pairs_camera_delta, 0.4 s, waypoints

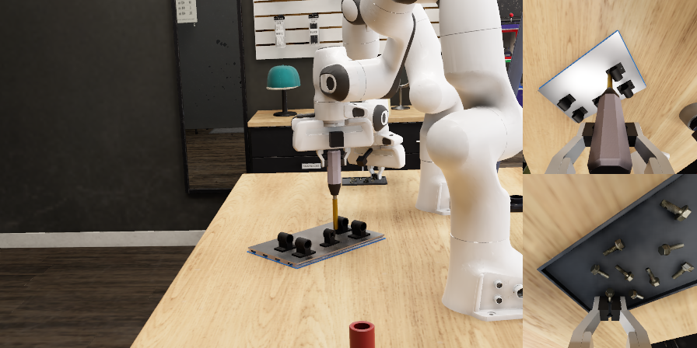R 384 4 2580, 5 98 21, -80 -9 60, 3. L 182 -32 1942, 5 97 22, 99 -8 11, 33. Camera 600, -5 -97 -22

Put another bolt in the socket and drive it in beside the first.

R: position x=+0 y=-8 z=-2 grip=-2 | L: position x=+0 y=+4 z=+1 rotation rx=+0.1 ry=+0.0 rz=+0.0 grip=-10
